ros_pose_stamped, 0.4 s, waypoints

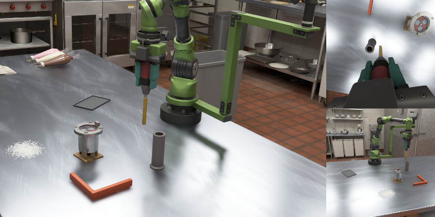R 352 248 273, 1 1 -100, 48 -88 0, 36. Camera 1037 1230 657, -57 -74 -36, -81 59 6
pose: {position: {x: 0.3521, y: 0.2476, z: 0.2729}, orientation: {x: -0.969, y: -0.247, z: -0.006, w: 0.001}}
gripper: {position: 0.0356}

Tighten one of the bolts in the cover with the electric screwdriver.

pose: {position: {x: 0.4128, y: 0.1799, z: 0.2718}, orientation: {x: -0.986, y: -0.166, z: -0.005, w: -0.001}}
gripper: {position: 0.0256}
